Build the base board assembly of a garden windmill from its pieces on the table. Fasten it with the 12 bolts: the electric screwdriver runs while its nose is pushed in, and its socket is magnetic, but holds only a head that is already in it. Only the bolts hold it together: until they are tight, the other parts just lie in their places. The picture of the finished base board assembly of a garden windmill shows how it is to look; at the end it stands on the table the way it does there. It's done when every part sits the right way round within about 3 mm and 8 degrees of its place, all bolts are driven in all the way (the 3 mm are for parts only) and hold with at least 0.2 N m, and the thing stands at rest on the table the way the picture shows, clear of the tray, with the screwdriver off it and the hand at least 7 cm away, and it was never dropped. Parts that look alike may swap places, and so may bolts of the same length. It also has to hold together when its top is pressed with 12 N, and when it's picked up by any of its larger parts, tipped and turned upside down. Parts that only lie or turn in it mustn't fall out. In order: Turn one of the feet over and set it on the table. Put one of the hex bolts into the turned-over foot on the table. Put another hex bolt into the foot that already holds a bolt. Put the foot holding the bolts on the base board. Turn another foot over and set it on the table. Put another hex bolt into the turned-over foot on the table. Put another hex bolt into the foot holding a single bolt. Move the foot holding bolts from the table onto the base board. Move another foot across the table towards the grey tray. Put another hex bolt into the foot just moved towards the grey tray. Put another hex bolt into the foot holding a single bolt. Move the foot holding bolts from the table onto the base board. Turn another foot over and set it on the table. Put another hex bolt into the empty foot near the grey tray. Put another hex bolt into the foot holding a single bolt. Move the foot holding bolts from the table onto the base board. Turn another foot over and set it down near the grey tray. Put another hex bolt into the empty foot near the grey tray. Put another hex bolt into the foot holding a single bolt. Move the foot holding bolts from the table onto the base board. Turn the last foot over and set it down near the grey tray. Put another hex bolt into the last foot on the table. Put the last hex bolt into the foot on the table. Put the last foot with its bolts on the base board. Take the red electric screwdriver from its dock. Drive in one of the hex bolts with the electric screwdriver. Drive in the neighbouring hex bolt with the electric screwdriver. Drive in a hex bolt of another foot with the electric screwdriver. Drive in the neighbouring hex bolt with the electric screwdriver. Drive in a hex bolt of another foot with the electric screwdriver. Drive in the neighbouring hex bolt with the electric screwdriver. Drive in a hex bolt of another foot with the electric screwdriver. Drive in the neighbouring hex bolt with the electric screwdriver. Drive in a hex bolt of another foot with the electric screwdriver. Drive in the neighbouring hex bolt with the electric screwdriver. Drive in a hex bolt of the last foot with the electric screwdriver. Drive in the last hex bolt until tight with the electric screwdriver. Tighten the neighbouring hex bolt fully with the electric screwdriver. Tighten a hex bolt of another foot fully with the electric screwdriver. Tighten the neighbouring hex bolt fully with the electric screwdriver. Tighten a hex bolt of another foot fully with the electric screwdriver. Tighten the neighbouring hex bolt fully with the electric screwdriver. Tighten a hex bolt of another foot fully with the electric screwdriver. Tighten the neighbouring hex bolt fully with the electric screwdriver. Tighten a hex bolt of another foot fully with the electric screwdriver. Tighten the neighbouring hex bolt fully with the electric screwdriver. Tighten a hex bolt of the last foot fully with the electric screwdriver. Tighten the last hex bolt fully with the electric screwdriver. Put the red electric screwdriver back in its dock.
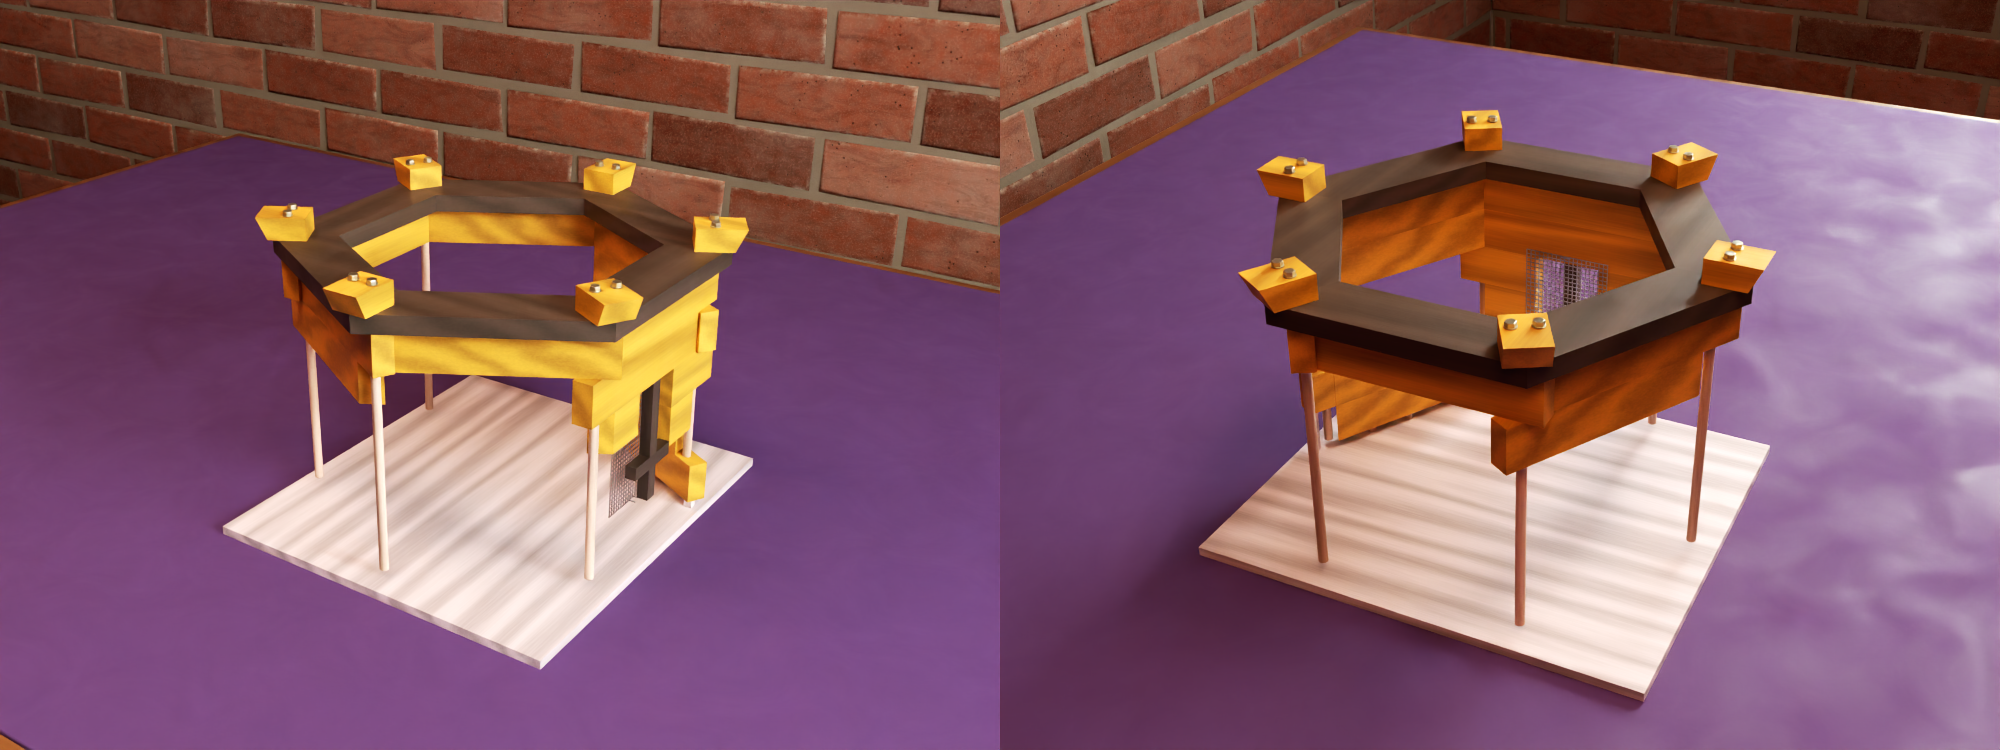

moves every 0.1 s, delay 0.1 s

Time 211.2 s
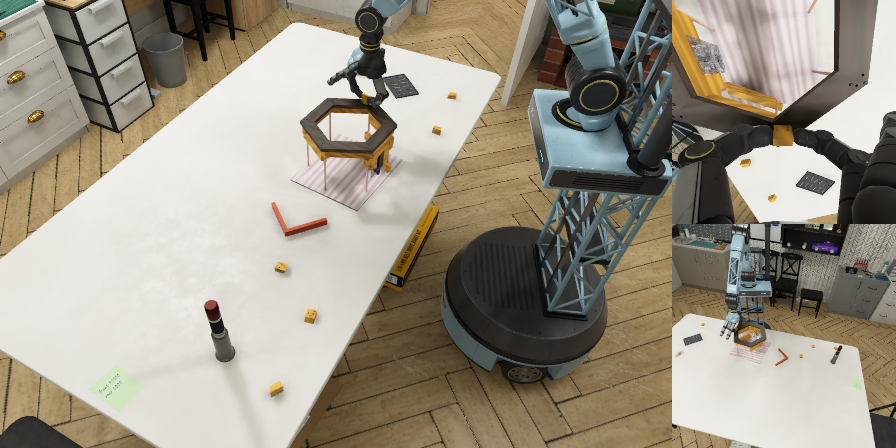C547 R524733603496600504432495573022t500475658i530624657m500520660r470624657e604584569

Rt500500499i500497503m500497498r500497503
Ri500494505r500493506
Rt500502499i500493506m500496499r500493506
Rm500497499r500494505
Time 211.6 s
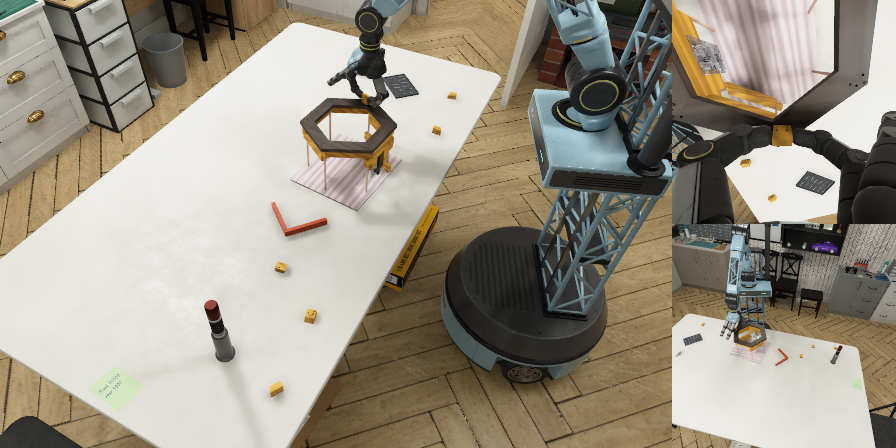C547 R524733603496600504432495573021t500475658i530622659m500519660r470622659e604584569

Ri500495504r500495504
Rt500503499i500496503r500496503
hold
Ri500498502
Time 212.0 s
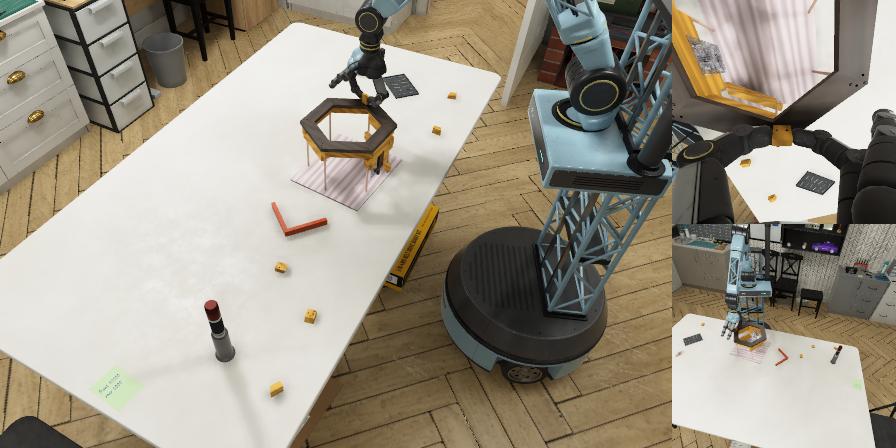C547 R524733603496600504432495573020t500475658i530615665m500519660r470614665e604584569

Rt500502499i500498501r500498501
hold
Ri500500499r500498501
R500497500499500500500i500498501r500498501
R501491500499500501500
R501486501496500504500
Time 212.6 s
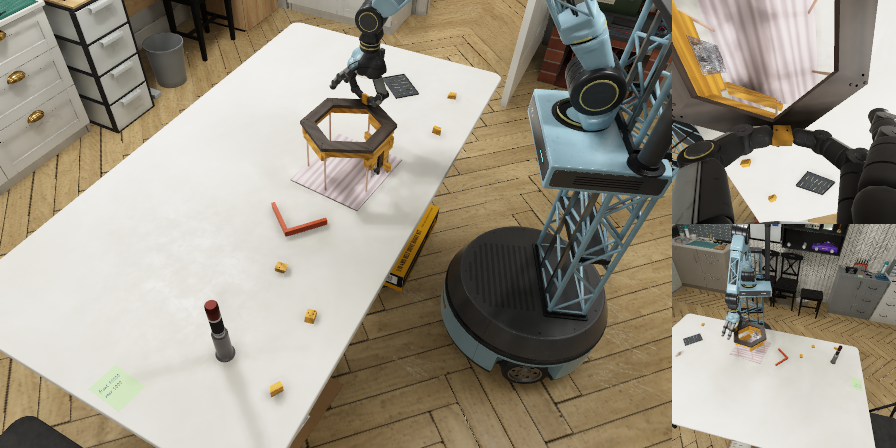C547 R524733603496600503432495573020t500475658i530613666m500519660r470611667e604584569

R502483502491499508500
R502484503488499511500e525490523
R502486503487500512500
R501488501487500512500e522494522
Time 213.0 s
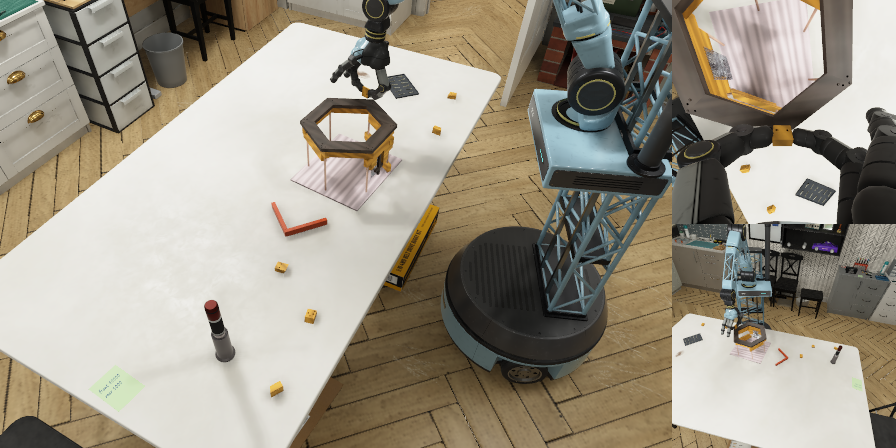C547 R524727604487599494431495573020t500475658i530611667m500519660r470610668e613580575

R501489502487500512500
R501491502487500512500
R501491502488500512500
R501491501487499512500
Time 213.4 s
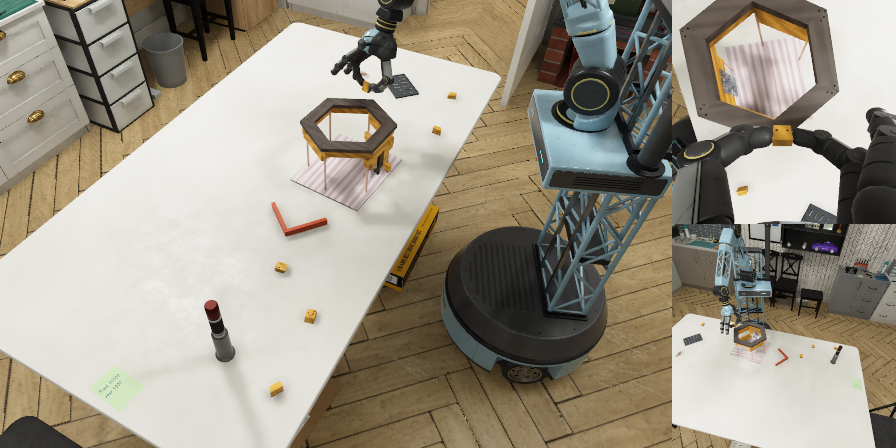C547 R524722604470593477432496573020t500475658i530611668m500519660r470610668e621578584

R501491501487499512500
R502491501486500513500
R502491501486500514500
R501491501485500515500m500497499
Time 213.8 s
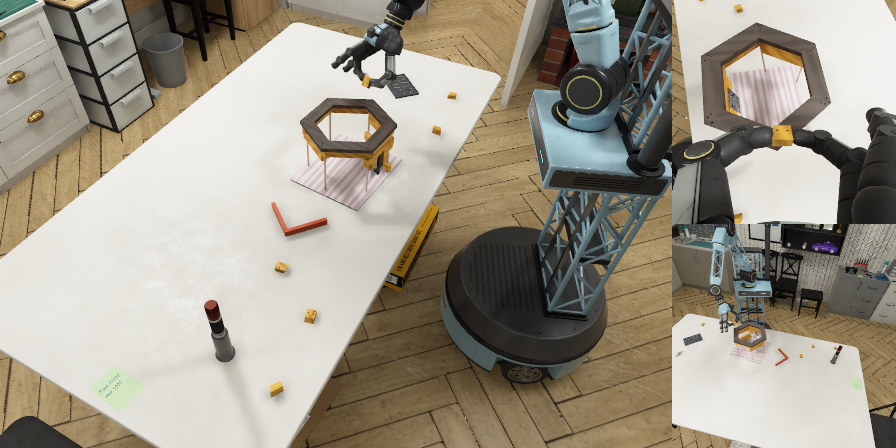C547 R525718604456581462432497573020t500475658i530611668m500519660r470610668e628579595

R500493501483500516500
R500499501481500518500
R501509501480500519500e493530551
R501517501480500519500e480538548
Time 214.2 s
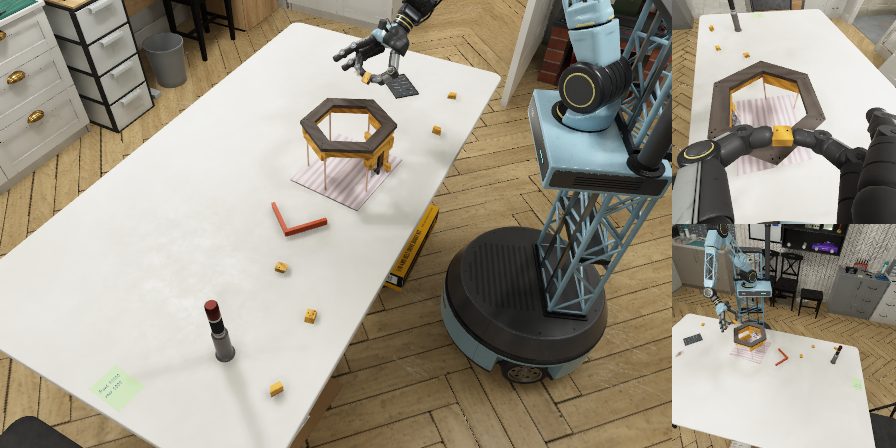C547 R524715603440559447432498574020t500475658i530611668m500519660r470610668e632584609

R499520500481500519500e471543544
R500519501482501518500e473547543
R501519501483501516500
R502519501485501515500
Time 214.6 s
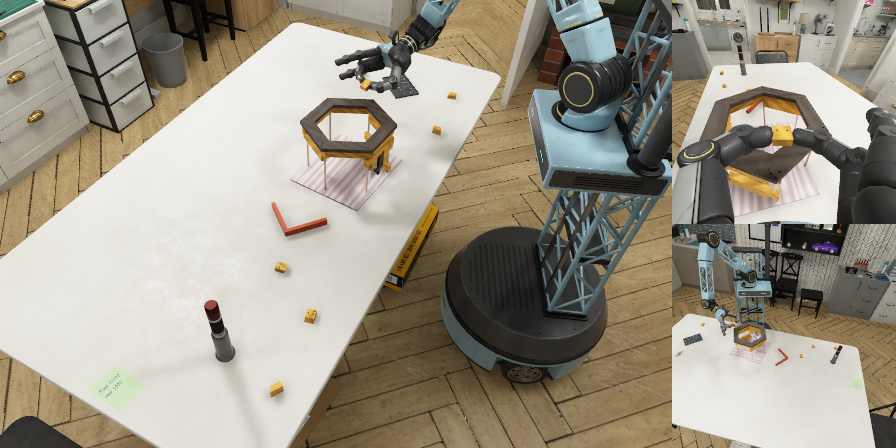C547 R524721603428527435433499574020t500475658i530611668m500519660r470610668e623599627

R501518501487500513500
R501515501490500510500
R500509499
R500503499498501502500
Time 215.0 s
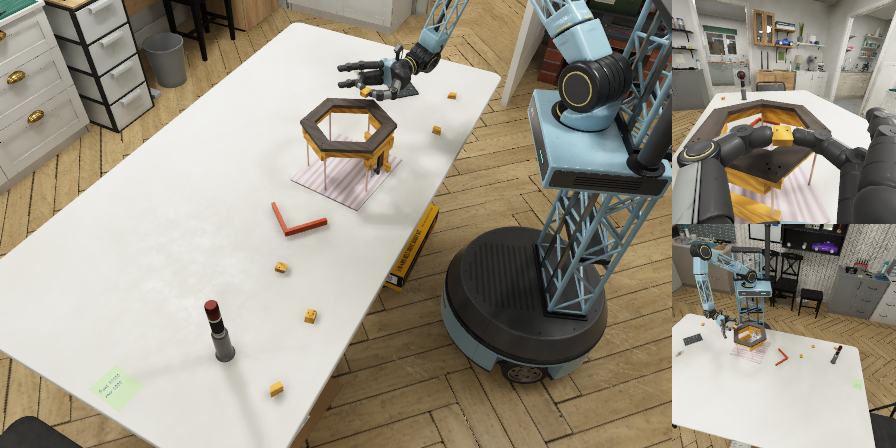C547 R524727604426502433433500574020t500475658i530611668m500519660r470610668e619619644

hold
R501500500499500500500
hold
hold
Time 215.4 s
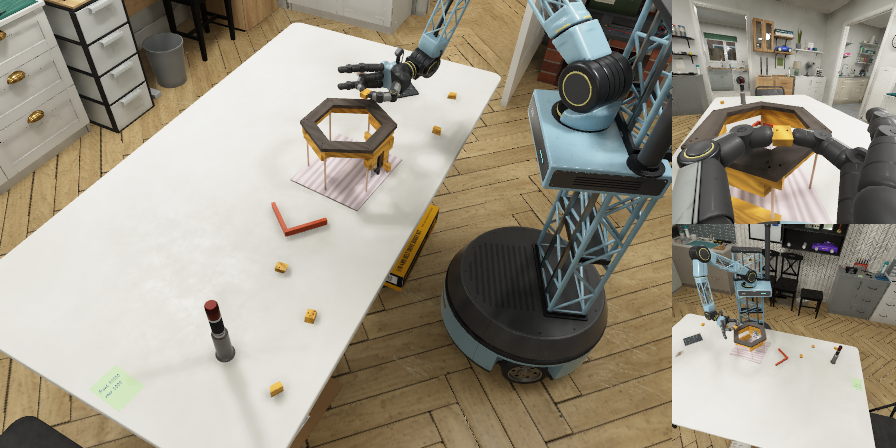C547 R524728604425499434434500575020t500475658i530611668m500519660r470610668e619621645

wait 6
R500501500t500501500
R500505500
R500509499
R499510499
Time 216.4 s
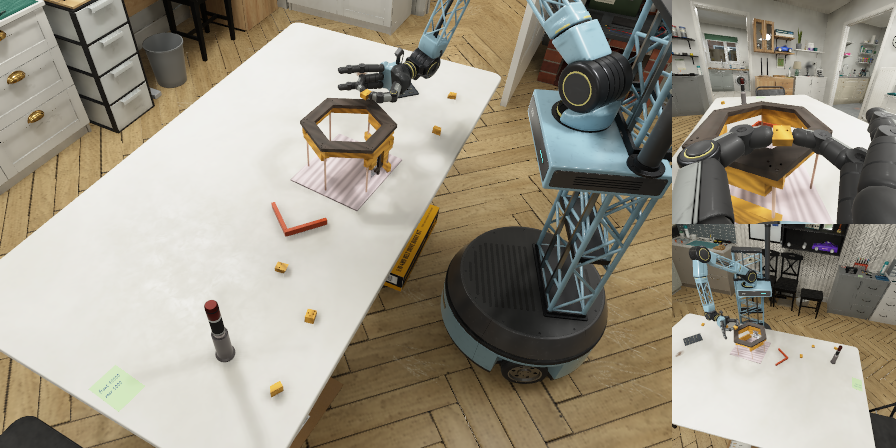C547 R525729604425499434434500575020t500475658i530611668m500519660r470610668e619622646

R499508499500500499500
R500505500
R500504500
R500504500
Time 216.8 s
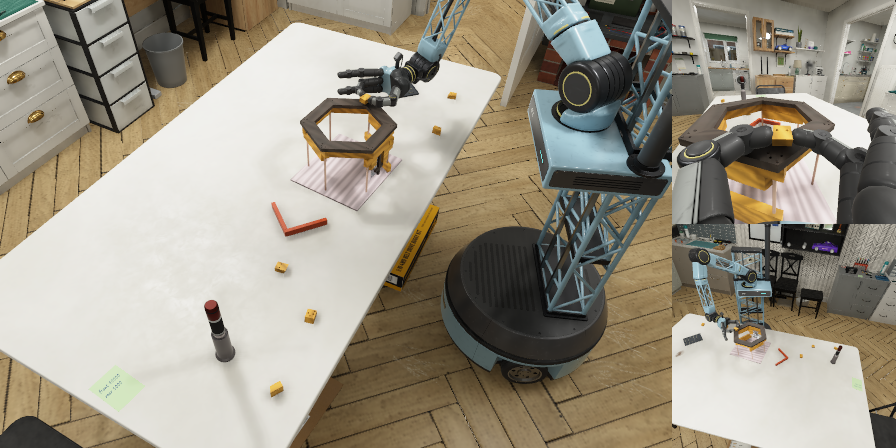C547 R524732603425499434434501575020t500475658i530611668m500519660r470610668e617624647

R500503500
hold
hold
hold
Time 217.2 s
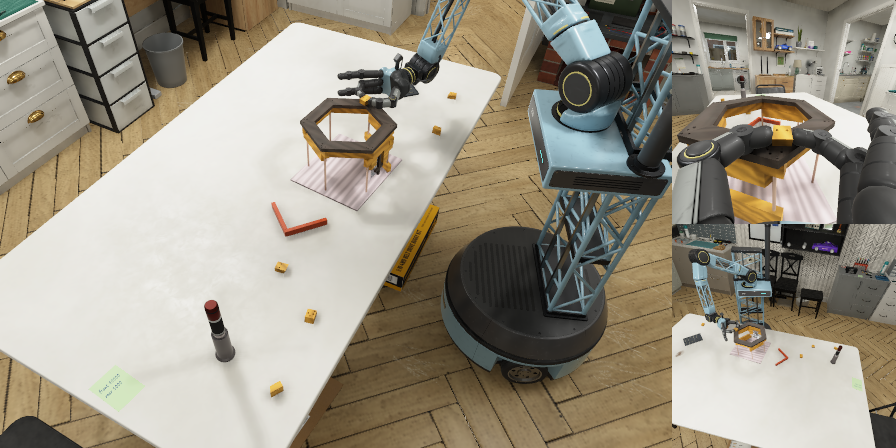C547 R524734604425500434434501575020t500475658i530611668m500519660r470610668e617626647

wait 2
Rt500501500m500498500
Rt500499500m500500501
Rm500501500
Rt500499500
Rt500499500m500501499
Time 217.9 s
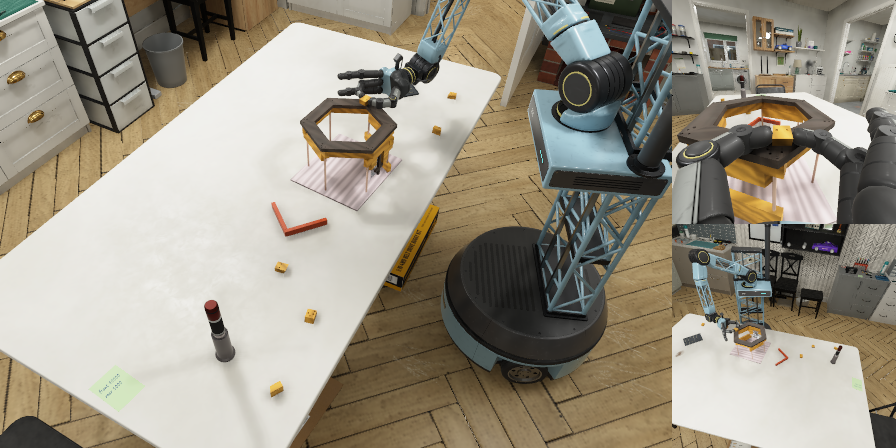C547 R524734604425500434434501575022t500474658i530611668m500520661r470610668e617625647

Rt500498500m500502500
Rt500493500i500502499m500506499r500502499
Ri500508495m500507500r500508495
Rt500496500i500510493r500511492
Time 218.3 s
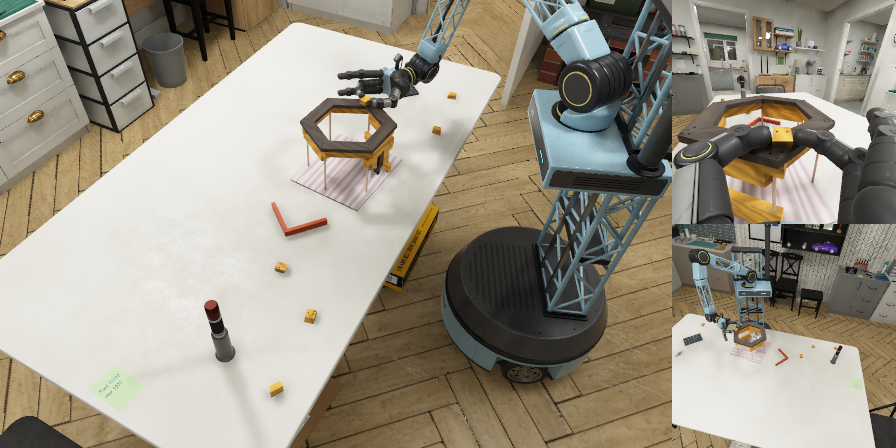C547 R524734604425500434434501575029t500471658i530612667m500523660r470611667e617625647

Rt500499500i500509493r500510492
Ri500506495
Rt500501500r500504496
hold
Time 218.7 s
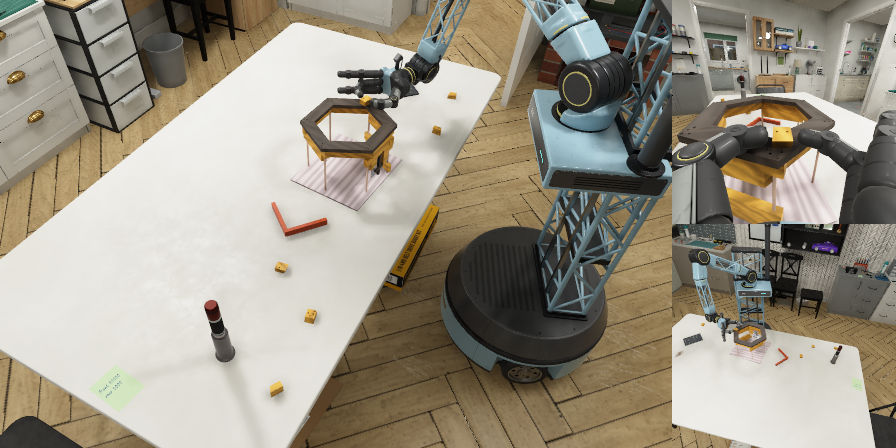C547 R524734604425500434434501575035t500469658i530623659m500527660r470622659e617625647

Ri500501498
Rr500501499
Ri500502498
Ri500503497
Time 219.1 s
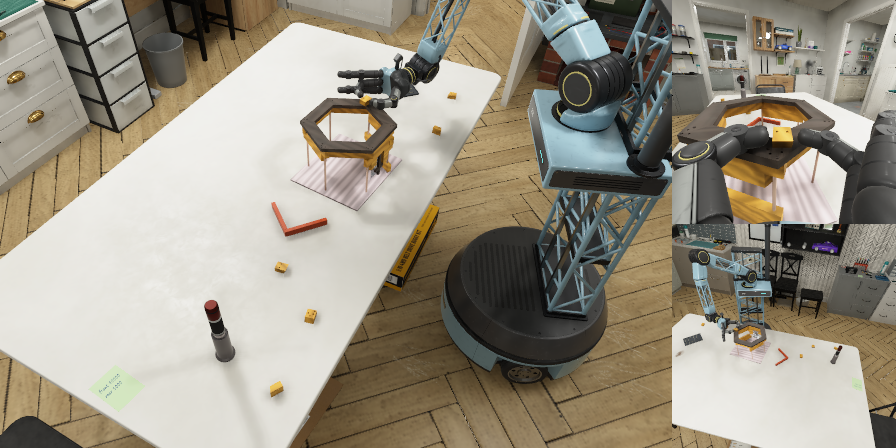C547 R524734604425500434434501575035t500469658i530620661m500527660r470624657e617625647

Ri500503497r500501500
Ri500505496
Ri500503497
hold
Ri500505496
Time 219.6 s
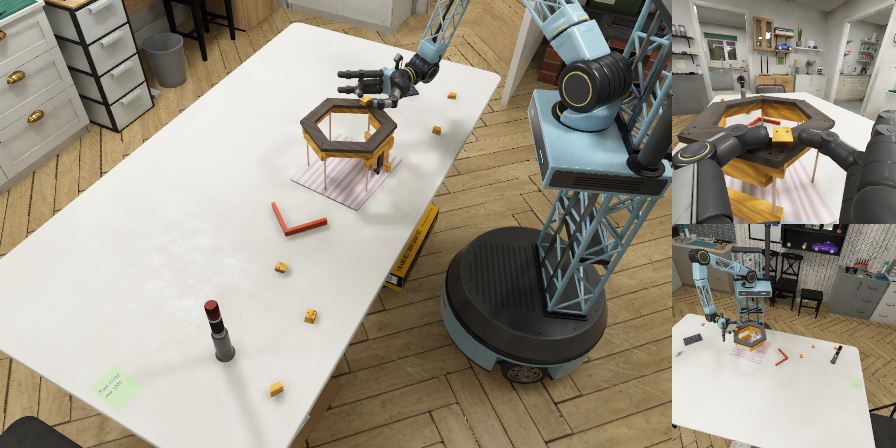C547 R524734604425500434434501575035t500469658i530621660m500527660r470625657e617625647

Ri500505496
hold
hold
hold
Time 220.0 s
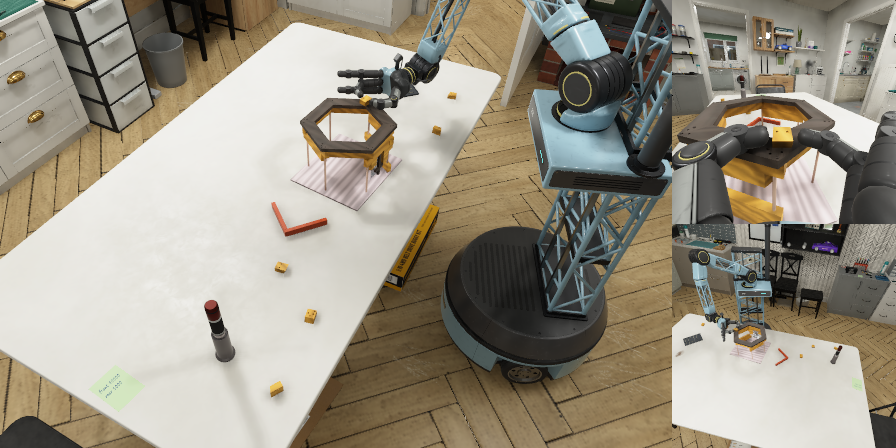C547 R524734604425500434434501575035t500469658i530624658m500527660r470625657e617625647

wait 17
Rt500499500m500501500
R500498500503500498500
R500495500506500494500
R500493499512499488500e510461476
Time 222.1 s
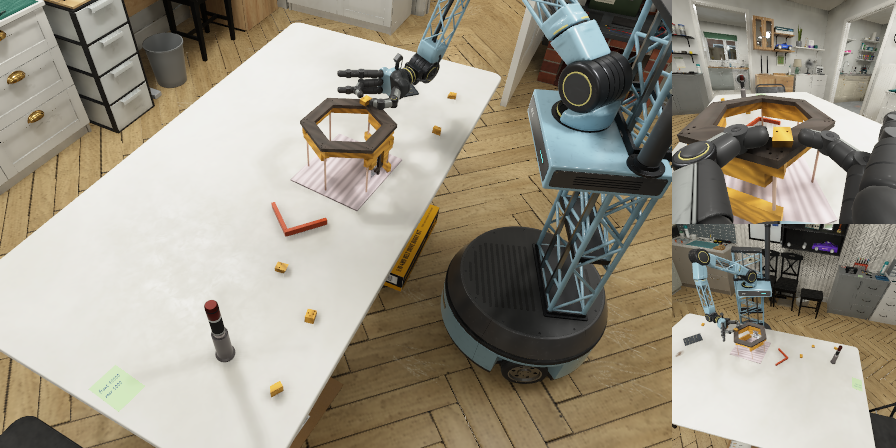C547 R524733604425501434434501575036t500469658i530625657m500528660r470625657e617624647

R500493499517499483500t500501500e518451470
R501494500520499481500
R501495500520499481500
R499495498520499480500
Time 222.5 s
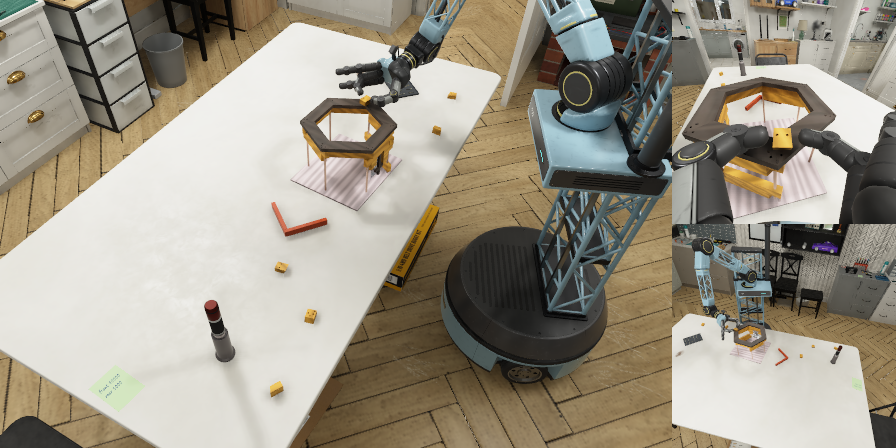C547 R525732604429530436433500574036t500469658i530625657m500528660r470625657e622606634

R499495499521500479500
R499495499521500480500
R498496498519500482500
R498497498517500484500
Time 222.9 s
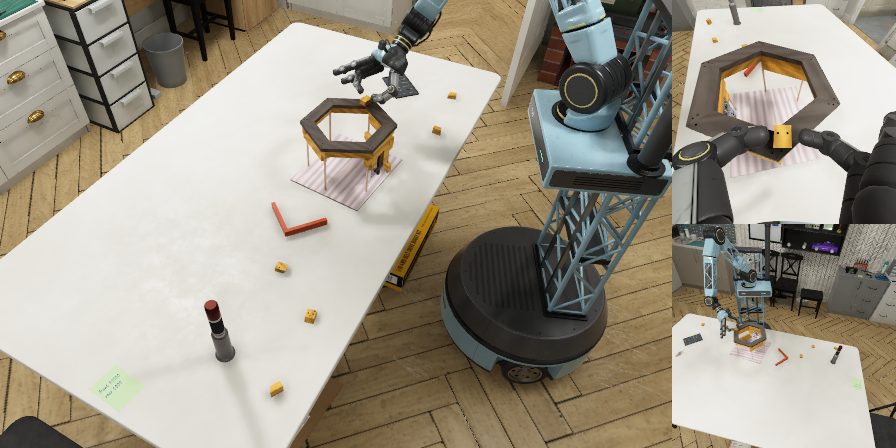C547 R525731604443565449432499573035t500470658i530625657m500528660r470625657e621589611

R499498499515499486500
R499498499514499487500
R498498499513500488500
R498499498513500488500
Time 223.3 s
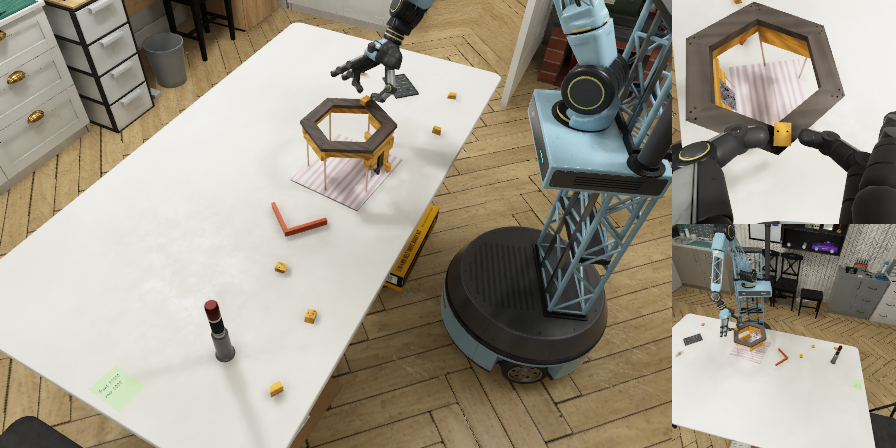C547 R525730604459584464432497573035t500470658i530625657m500528660r470625657e618583594

R498499498512500488500
R499499498512500488500
R499499499512500489500
R499499499513500488500e486502469
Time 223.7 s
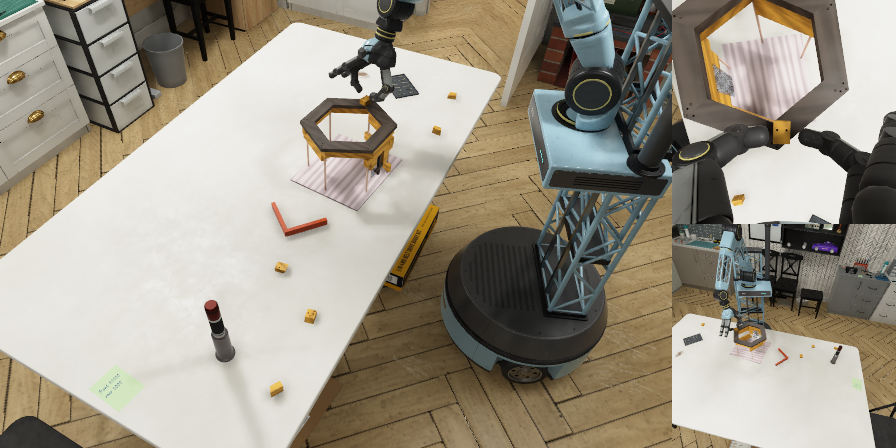C547 R524730604473594479431496573035t500470658i530625657m500528660r470625657e614581580

R499500498513500487500e486504473
R499500499513500488500
R500500499512500488500
R500500499509500491500
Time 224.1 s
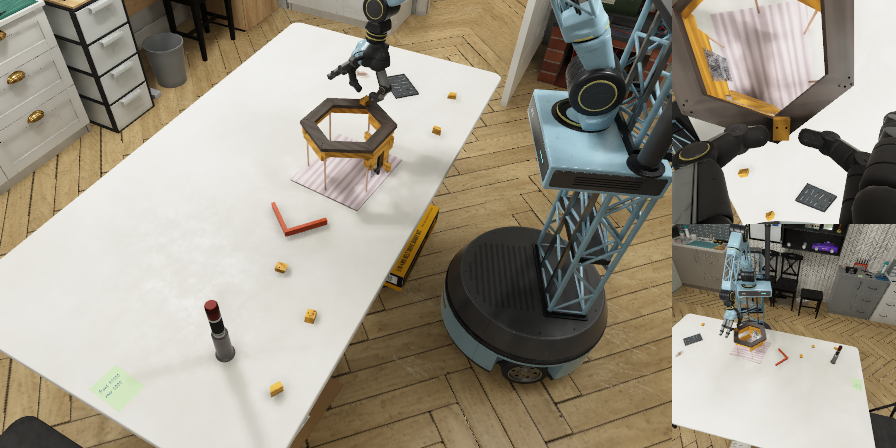C547 R524729604488599496431495572035t500470658i530625657m500528660r470625657e608582569

hold
hold
hold
hold
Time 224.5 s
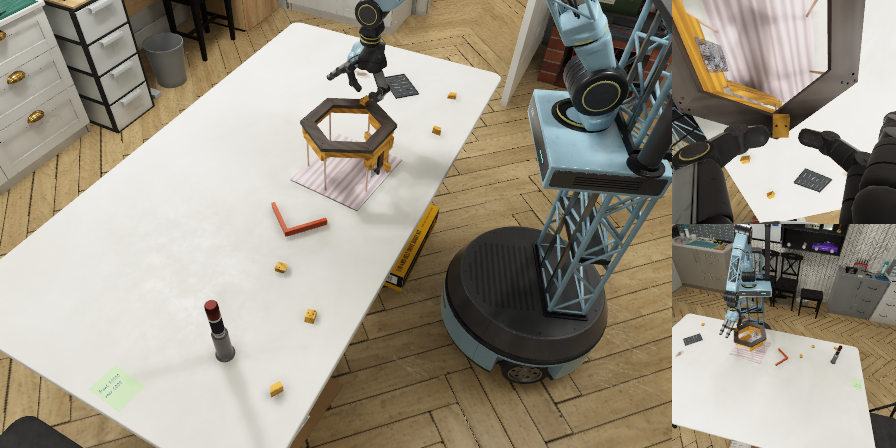C547 R524729604496600503431495572035t500470658i530625657m500528660r470625657e605583564

hold
hold
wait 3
R500501500
R500505500
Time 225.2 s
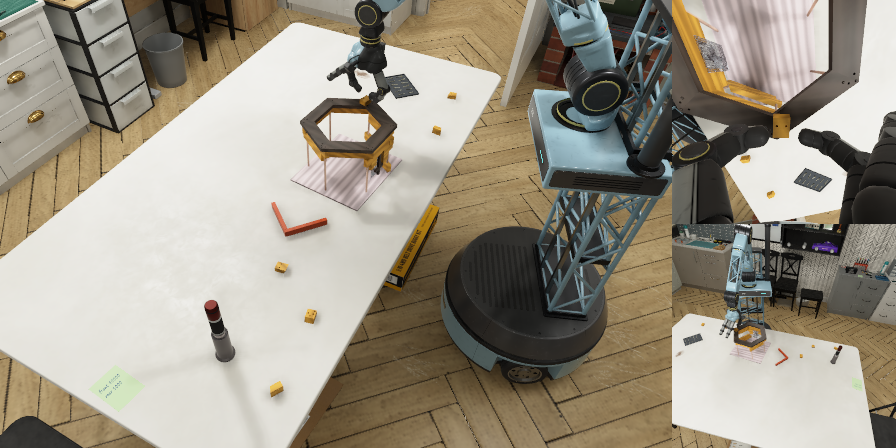C547 R524729604496600503431495572035t500470658i530625657m500528660r470625657e605583564

R501509500
R501511500
R501510500
R500508500
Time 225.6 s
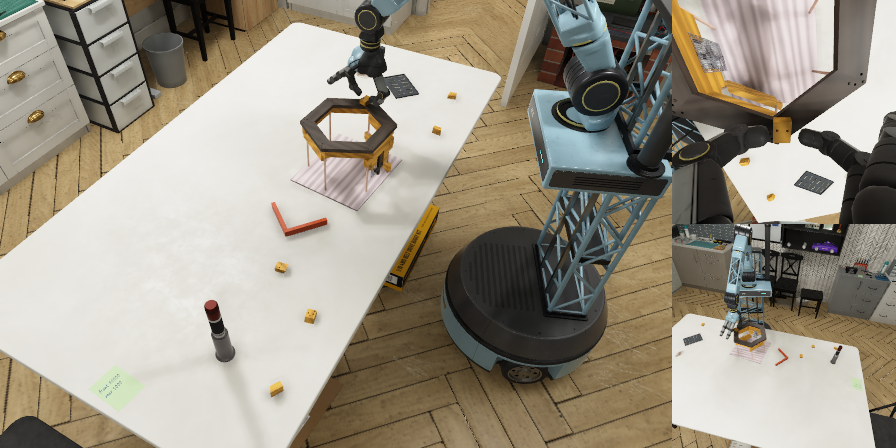C547 R524733604497600503431495572035t500470658i530625657m500528660r470625657e603584564

R500506500
R500504500
R500503500
R500503500
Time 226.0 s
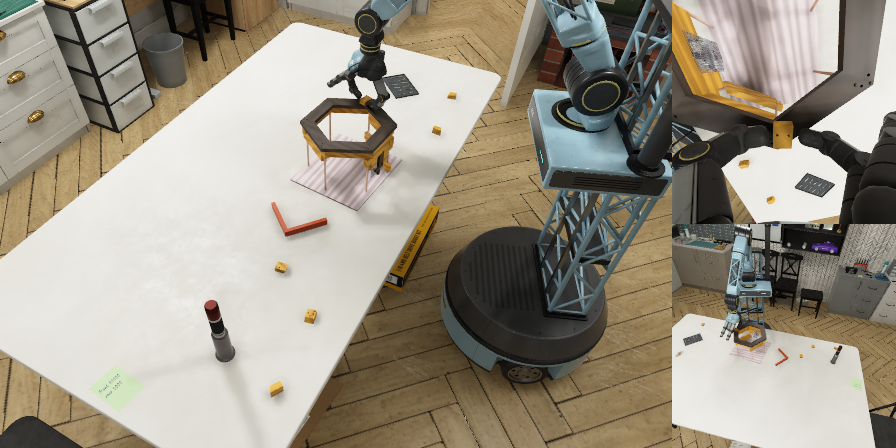C547 R525735604496600503431495572035t500470658i530625657m500528660r470625657e601586565

hold
R500501500
hold
Rt500499501
hold
Rt500500501m500499500
Rt500504501m500496500
Rt500505500m500495500
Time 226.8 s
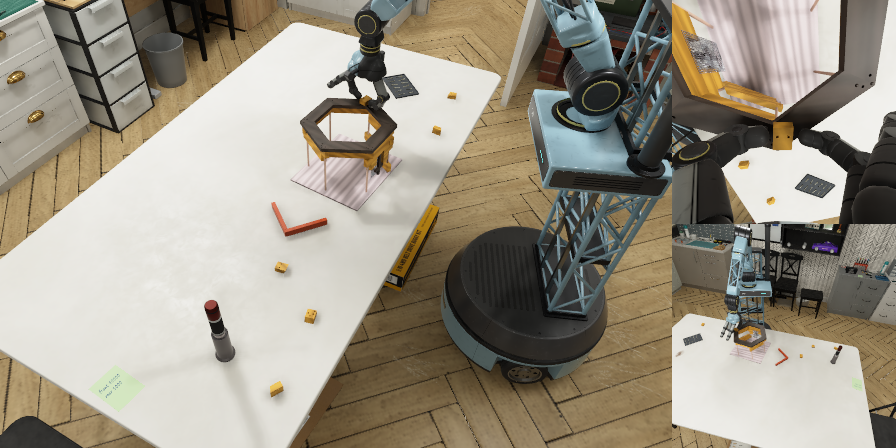C547 R524736604497600503431495572035t500470658i530625657m500528660r470625657e601586565

Rm500495500
Rt500503500m500495500
Rt500502500m500495500
Rt500503501m500495500
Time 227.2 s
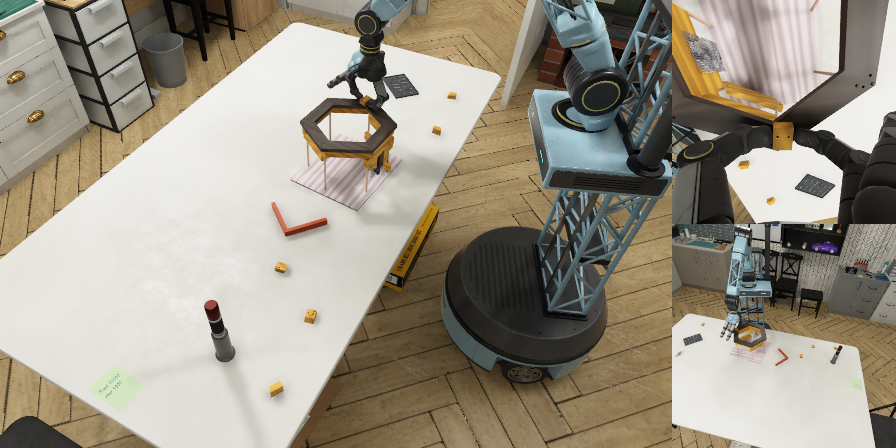C547 R525736604497600503431495572023t500474658i530625657m500521660r470625657e601586565

Rt500503500m500495500
Rt500499500m500498499
Rt500501499i500497503m500496498r500497502
Rt500501499i500494505r500495504
